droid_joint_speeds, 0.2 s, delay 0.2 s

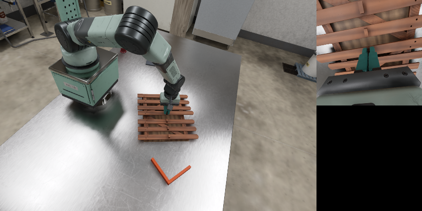R joints 21 61 38 112 109 -35 130, 434 41 49, 1 0 -100, -89 -45 -1, 7. Camera 527 -560 773, -16 64 -75, 92 37 12

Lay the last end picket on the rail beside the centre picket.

[-0.04, 0.05, -0.06, -0.01, -0.06, 0.05, 0.05, 1.00]
